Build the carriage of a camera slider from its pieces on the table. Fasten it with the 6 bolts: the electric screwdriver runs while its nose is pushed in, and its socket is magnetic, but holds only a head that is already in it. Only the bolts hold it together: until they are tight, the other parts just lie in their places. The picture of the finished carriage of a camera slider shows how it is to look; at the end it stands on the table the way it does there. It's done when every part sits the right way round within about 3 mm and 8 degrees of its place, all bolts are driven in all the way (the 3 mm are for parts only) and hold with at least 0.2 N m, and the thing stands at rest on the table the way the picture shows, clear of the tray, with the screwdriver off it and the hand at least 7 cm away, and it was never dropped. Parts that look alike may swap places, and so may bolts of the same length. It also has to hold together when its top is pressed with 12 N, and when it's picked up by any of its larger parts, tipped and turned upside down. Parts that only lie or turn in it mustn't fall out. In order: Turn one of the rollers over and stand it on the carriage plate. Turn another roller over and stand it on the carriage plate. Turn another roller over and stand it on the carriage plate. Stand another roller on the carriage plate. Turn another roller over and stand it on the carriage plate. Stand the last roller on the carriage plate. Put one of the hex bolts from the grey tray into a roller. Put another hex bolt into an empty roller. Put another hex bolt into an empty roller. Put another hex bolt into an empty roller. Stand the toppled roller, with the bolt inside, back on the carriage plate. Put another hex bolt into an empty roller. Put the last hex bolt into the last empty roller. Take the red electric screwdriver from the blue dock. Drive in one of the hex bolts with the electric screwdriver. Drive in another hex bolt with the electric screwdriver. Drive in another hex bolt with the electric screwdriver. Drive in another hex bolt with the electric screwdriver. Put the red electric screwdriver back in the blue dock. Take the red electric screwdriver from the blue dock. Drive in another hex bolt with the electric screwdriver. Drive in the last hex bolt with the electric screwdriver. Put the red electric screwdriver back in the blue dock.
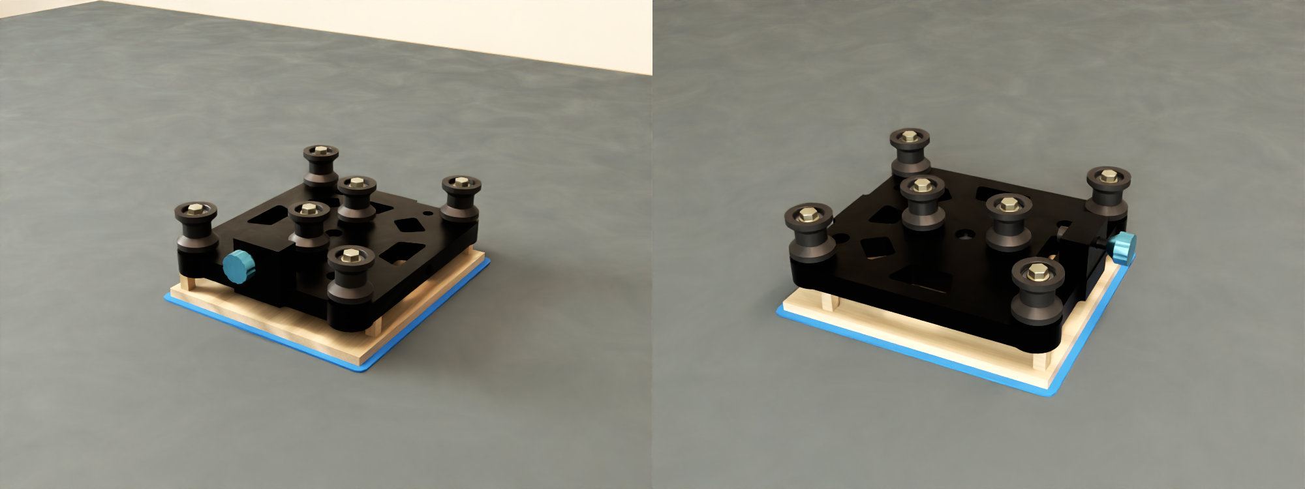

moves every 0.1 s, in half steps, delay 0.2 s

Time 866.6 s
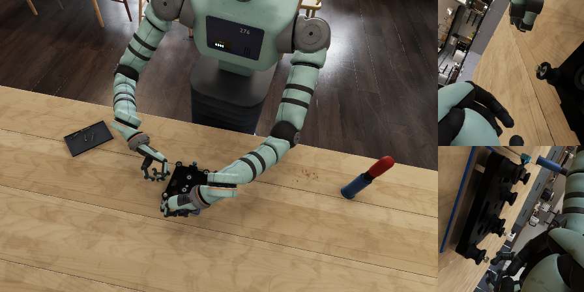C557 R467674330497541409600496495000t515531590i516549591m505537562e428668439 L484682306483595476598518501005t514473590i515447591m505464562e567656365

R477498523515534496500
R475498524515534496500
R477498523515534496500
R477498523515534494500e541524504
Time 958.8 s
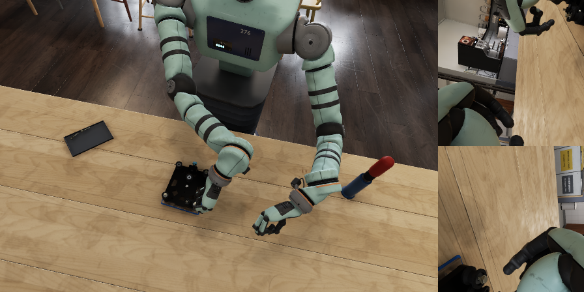C557 R499675315449583520483514402014t513520605i513558606m505536562e485639392 L545665290479582447592535517005t514473590i515447591m505464562e609664375

R485518506e483506501
R486518508497500499500
R484516509e481506502
R486516508
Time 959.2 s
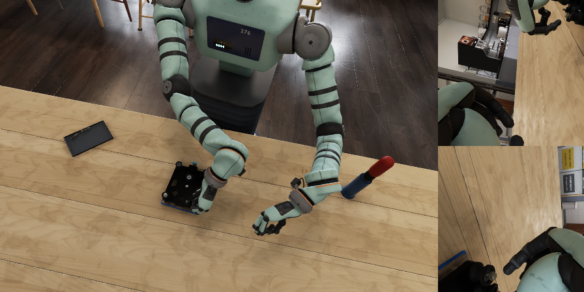C557 R496680316449584520483513402014t513520605i513558606m505536562e481640392 L545665290479582447592535517005t514473590i515447591m505464562e609664375

R488512507
R492510506e490496496
R492508506 L499496503
R492506506
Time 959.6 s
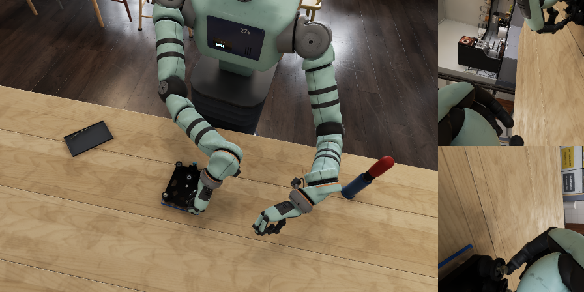C557 R494684317449584520483513402014t513520605i513558606m505536562e478642393 L545665290479582447592535517005t514473590i515447591m505464562e609663375

R493502505e494492496
R496500506
hold
hold
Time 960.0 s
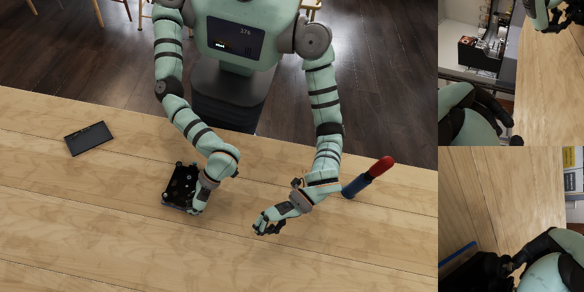C557 R493685317449584520483513402014t513520605i513558606m505536562e475642393 L545665290479582447592535517005t514473590i515447591m505464562e609664375

hold
R499496503
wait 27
Rt500504500i500496500
Rt500506500i500495500
Ri500494500
Rt500505500i500494500
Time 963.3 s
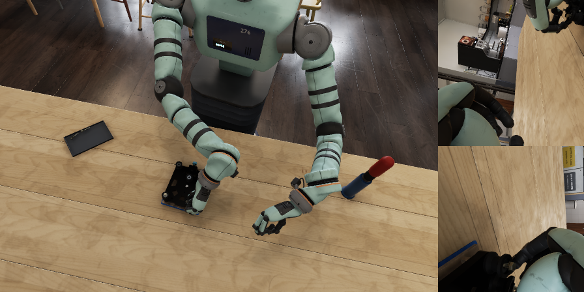C557 R493686317449584520483513402013t513521605i513557606m505536562e475642393 L545665290479582447592535517005t514473590i515447591m505464562e609663375

Rt500499500i500494500
hold
Rt501505498i501495498
Rt501512497i501493497m500500498
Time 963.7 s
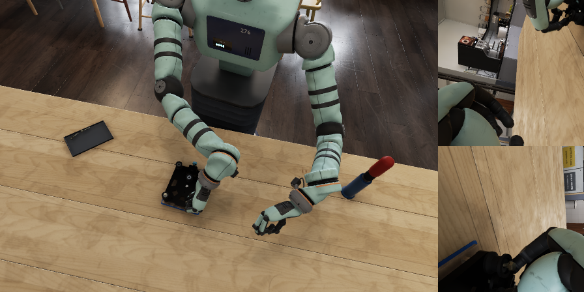C557 R493686317449584520483513402006t513525605i513551606m505536562e475642393 L545665290479582447592535517005t514473590i515447591m505464562e609663375

Rm500500497
hold
Rt500509498i501492498m500500497
hold
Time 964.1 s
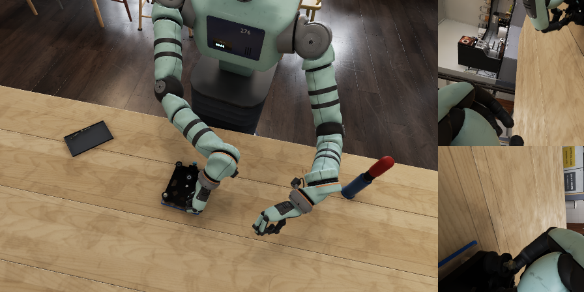C557 R493686317449584520483513402005t513526604i513550605m505537561e475642393 L545665290479582447592535517005t514473590i515447591m505464562e609663375

Ri501492497m500500497
hold
Rm500500497
hold
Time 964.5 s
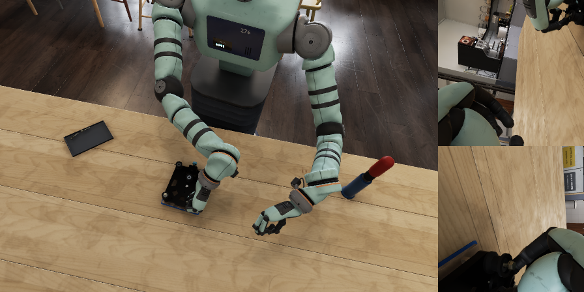C557 R493686317449584520483513402005t513526604i513550606m505537558e475642393 L545665290479582447592535517005t514473590i515447591m505464562e609663375

Rm500500498
Rm500500498
Rm500501498
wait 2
Rt501508498
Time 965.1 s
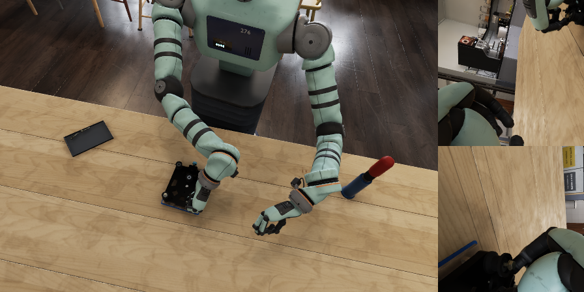C557 R493686317449584520483513402005t512526604i513550605m505538553e475642393 L545665290479582447592535517005t514473590i515447591m505464562e609663375

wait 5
Ri501493498
hold
hold
hold
hold
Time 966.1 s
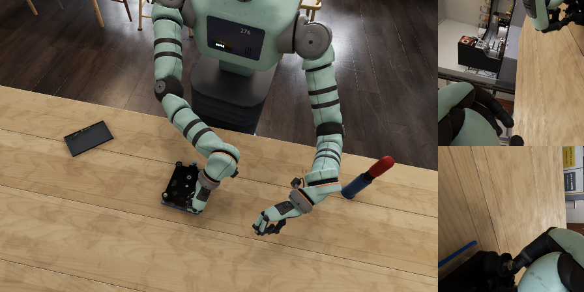C557 R493686317449584520483513402005t512526604i513550605m505538553e475642393 L545665290479582447592535517005t514473590i515447591m505464562e609663375

hold
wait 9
R497496503499500498500
R497494503499500494500e489492494
R497494503498502490500
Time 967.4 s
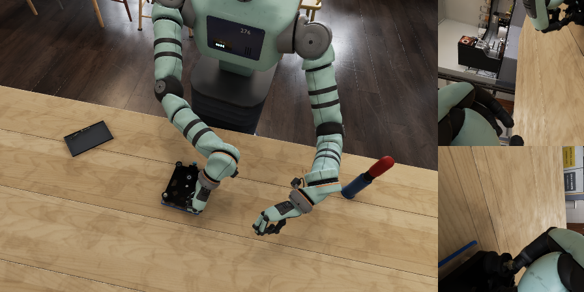C557 R493686317449584520483513402004t512527604i513550605m505538553e475642393 L545665290479582447592535517005t514473590i515447591m505464562e609663375

R495494504499502487500e479494496
R493496505498502486500
R493494503497502484500
R495494504497502484500
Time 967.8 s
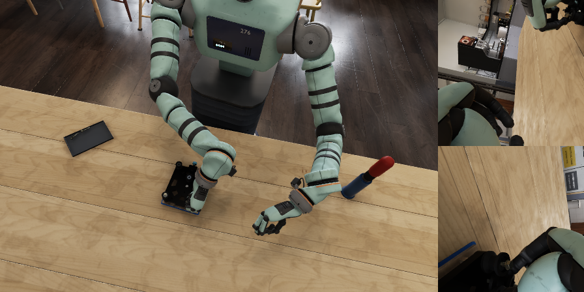C557 R492685317455587519483513402004t513527604i513550605m505538553e471641392 L545665290479582447592535517005t514473590i515447591m505464562e609664375

R493494505497502484500
R493496503497502484500
R493496503498502486500
R493494505498502486500
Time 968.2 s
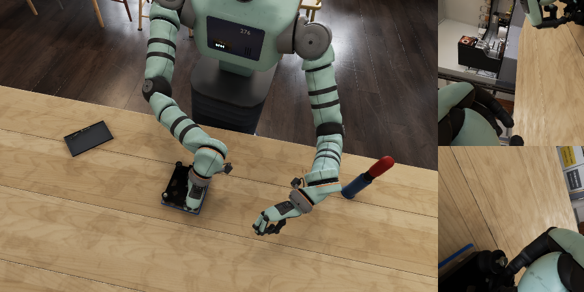C557 R492685318468593518484513402004t513527604i513550605m505538553e466643393 L545665290479582447592535517005t514473590i515447591m505464562e609664375

R493494505497502484500t502508498
R493494503497502484500
R493496503497502484500
R493496505497502484500
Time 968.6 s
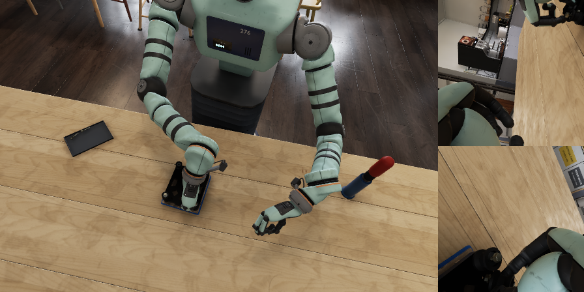C557 R491685318477596517484513402004t513527604i513550605m505538553e461645395 L545665290479582447592535517005t514473590i515447591m505464562e609664375

R495496504498502486500t500507498
R494496502498504486500
R493496503497504484500
R493496503497502484500
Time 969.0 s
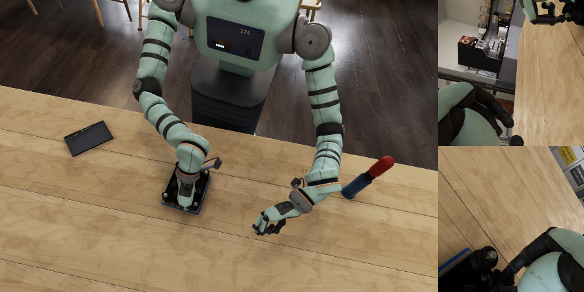C557 R490685318489598516484514402004t513527604i513550605m505538553e457647396 L545665290479582447592535517005t514473590i515447591m505464562e609664375

R493498505498502486500
R493498505496502486500
R493496503496502486500
R495496504498500490500
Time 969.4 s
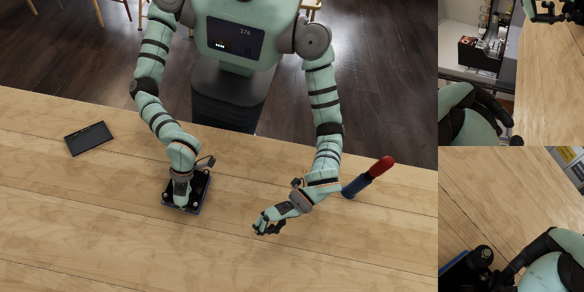C557 R489685318502599514483514402003t513528604i513550605m505538553e454649399 L545665290479582447592535517005t514473590i515447591m505464562e609664375

R497496503499500494500
hold
hold
hold
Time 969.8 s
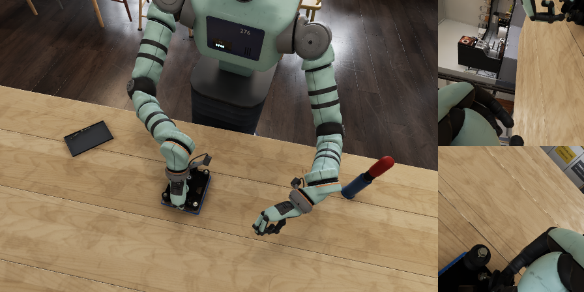C557 R488685318509599513483514402003t513528604i513549605m505538553e452650400 L545665290479582447592535517005t514473590i515447591m505464562e609664375

hold
hold
hold
hold
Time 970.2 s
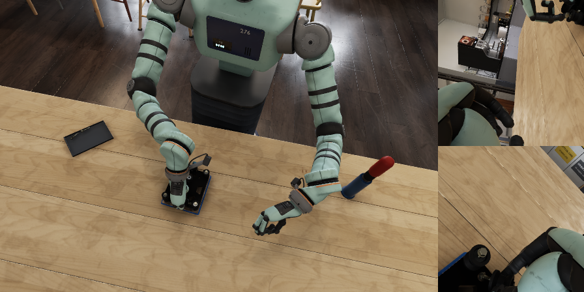C557 R488685318509599513483514402003t513528604i513549605m505538553e452650400 L545665290479582447592535517005t514473590i515447591m505464562e609664375

hold
hold
hold
hold
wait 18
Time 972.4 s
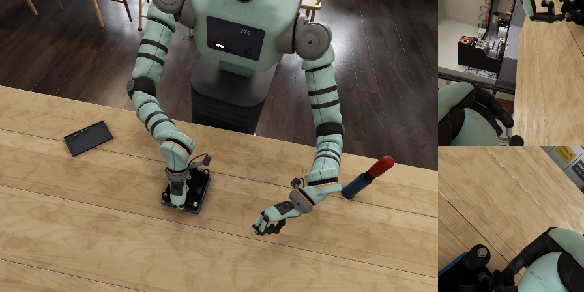C557 R488685318509599513483514402003t513528604i513549605m505538553e452650400 L545665290479582447592535517005t514473590i515447591m505464562e609664375

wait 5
R497498503499500498500
R497498503498500494500
R495496504497502488500
R491496504497504484500
R491498504498502479500
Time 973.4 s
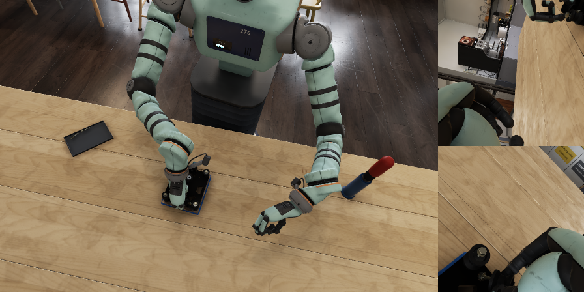C557 R488685318510599512484514402003t513528604i513549605m505538553e451650401 L545665290479582447592535517005t514473590i515447591m505464562e609664375

R493498503497502477500
R493498505495504478500
R495498504496504480500
R495498504498502479500
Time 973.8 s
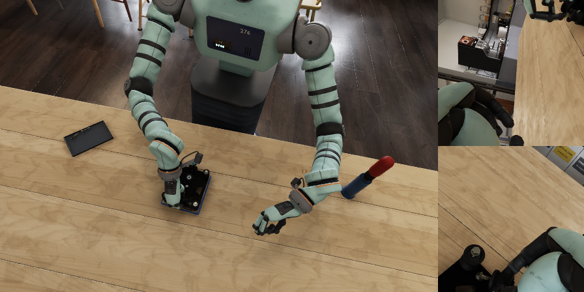C557 R487685318523597510484514402003t513528604i513549605m505538553e448653404 L545665290479582447592535517005t514473590i515447591m505464562e609664375

R494498502497502477500
R494500502495504478500
R495500504495504478500
R497500503497502477500
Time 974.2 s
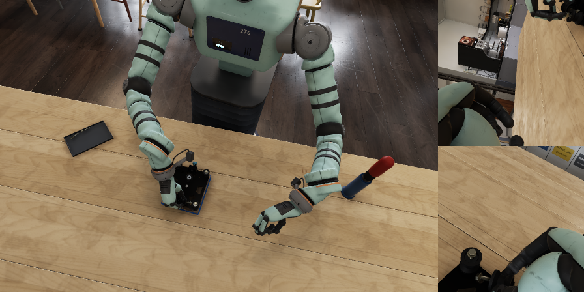C557 R487685318538592507484514402003t513528604i513549605m505538553e445656407 L545665290479582447592535517005t514473590i515447591m505464562e609664375

R497500503498502479500
R497500503498502479500t500507498i501492498
R497500503495504478500
R495498504495504478500
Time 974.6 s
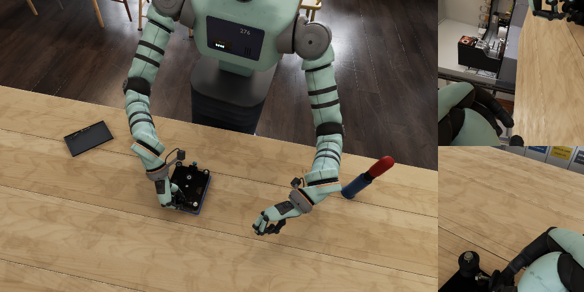C557 R487686318555584503484515402003t513528604i513549605m505538553e444659410 L545665290479582447592535517005t514473590i515447591m505464562e609664375

R495494504495502478500t501507498
R495490504496502480500
R495488504498504479500
R497480503497502484500
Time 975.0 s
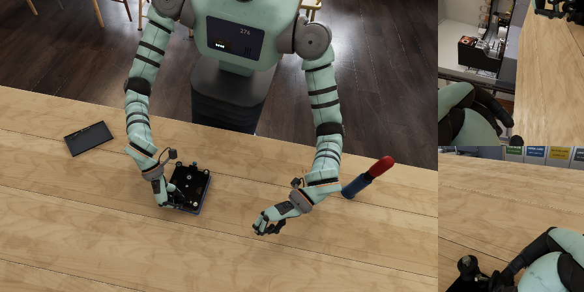C557 R486686319568574500484514402002t512528604i513549605m505538553e444662414 L545665290479582447592535517005t514473590i515447591m505464562e609664375

R497474503499500492500
R497470503498500496500
R497470503
R497474503
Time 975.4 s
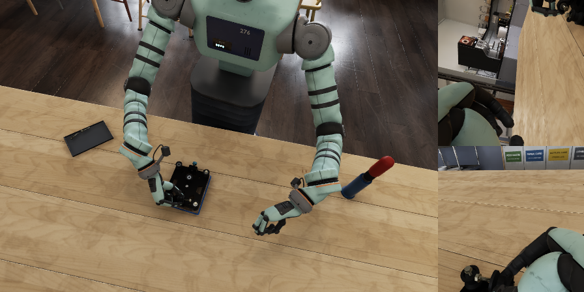C557 R486682319575566498484515402002t512528604i513548605m505538553e443663415 L545665290479582447592535517005t514473590i515447591m505464562e609664375

R497482503
R499490503
hold
hold
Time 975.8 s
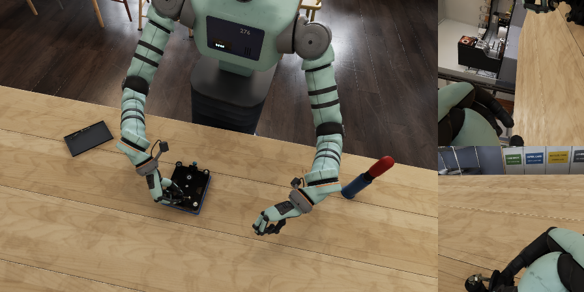C557 R485678319576565497484514402002t512528604i513548605m505538553e441662415 L545665290479582447592535517005t514473590i515447591m505464562e609664375

R499496503
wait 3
Rt502507498
hold
hold
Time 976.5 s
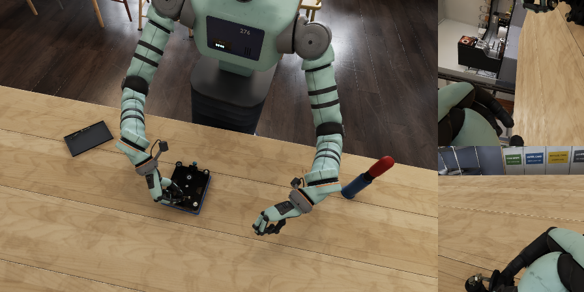C557 R485677319576565497484514402002t512529604i513548605m505538553e441662415 L545665290479582447592535517005t514473590i515447591m505464562e609664375

hold
Rt500507498
hold
hold
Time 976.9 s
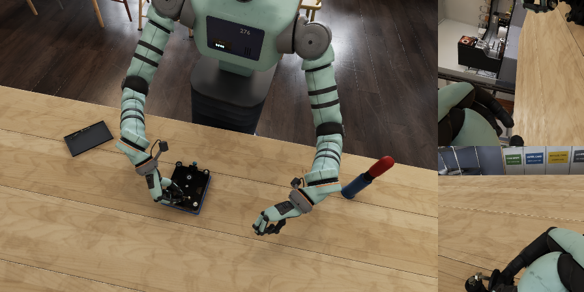C557 R485677319576565497484514402001t513529604i513548605m505538553e441662415 L545665290479582447592535517005t514473590i515447591m505464562e609664375

hold
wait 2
Rt501506498
hold
hold
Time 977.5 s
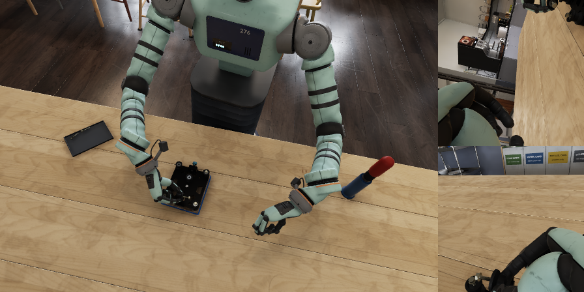C557 R485677319576565497484514402001t513529604i513548605m505538553e441662415 L545665290479582447592535517005t514473590i515447591m505464562e609664375

hold
hold
hold
hold
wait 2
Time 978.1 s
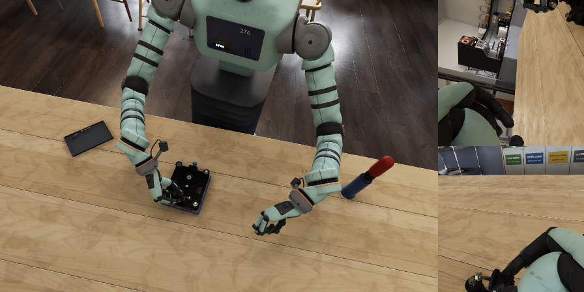C557 R485677319576565497484514402001t513529604i513548605m505538553e441662415 L545665290479582447592535517005t514473590i515447591m505464562e609664375

hold
hold
hold
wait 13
Rt501506499i501493497
